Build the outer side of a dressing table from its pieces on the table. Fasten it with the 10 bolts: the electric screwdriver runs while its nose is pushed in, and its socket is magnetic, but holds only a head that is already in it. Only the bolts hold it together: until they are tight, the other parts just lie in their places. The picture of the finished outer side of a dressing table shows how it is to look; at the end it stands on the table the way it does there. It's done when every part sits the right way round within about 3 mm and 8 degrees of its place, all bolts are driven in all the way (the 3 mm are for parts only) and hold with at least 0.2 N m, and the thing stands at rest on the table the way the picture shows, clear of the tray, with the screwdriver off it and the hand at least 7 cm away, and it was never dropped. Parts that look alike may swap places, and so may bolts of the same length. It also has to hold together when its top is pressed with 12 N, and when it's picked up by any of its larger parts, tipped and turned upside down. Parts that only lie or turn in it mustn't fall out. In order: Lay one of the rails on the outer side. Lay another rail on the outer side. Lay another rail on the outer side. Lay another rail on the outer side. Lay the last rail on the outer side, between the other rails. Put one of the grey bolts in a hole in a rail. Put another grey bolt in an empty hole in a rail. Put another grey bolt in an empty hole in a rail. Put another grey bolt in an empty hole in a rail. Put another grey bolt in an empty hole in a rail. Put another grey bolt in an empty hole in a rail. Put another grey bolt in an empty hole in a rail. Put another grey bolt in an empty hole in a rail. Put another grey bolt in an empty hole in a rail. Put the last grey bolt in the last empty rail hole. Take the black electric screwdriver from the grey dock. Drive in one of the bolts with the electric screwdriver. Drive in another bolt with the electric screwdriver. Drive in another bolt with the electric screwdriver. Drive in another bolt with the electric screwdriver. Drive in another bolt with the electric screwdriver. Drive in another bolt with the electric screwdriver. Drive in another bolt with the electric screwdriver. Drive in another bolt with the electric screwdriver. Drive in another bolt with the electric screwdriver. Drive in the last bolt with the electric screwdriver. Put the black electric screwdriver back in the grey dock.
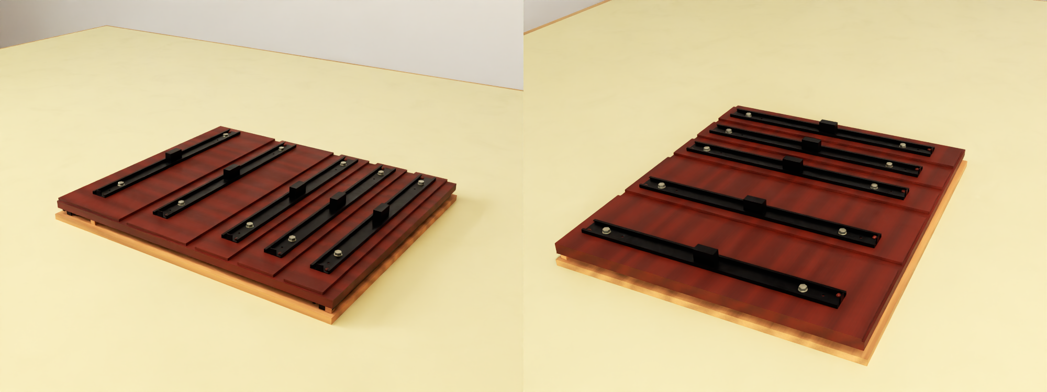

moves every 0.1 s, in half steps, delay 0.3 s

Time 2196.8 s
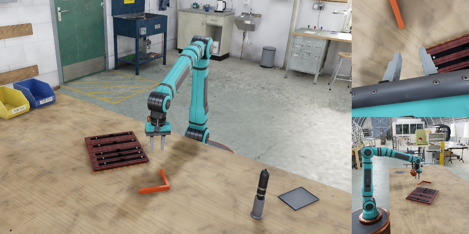C525 R491690562499600497404499472042

R586464439500424500505
R584466437500424500500
R584468437500424500504
R585468439498424501500
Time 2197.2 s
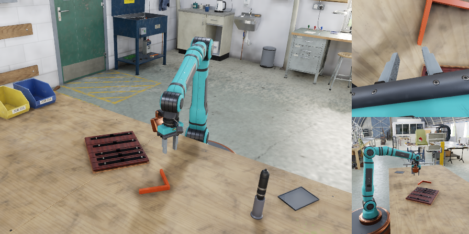C525 R506684552501600498426499433052

R587470442498424501503
R588470444498424501500
R589468443500424500500
R588468443500424500500
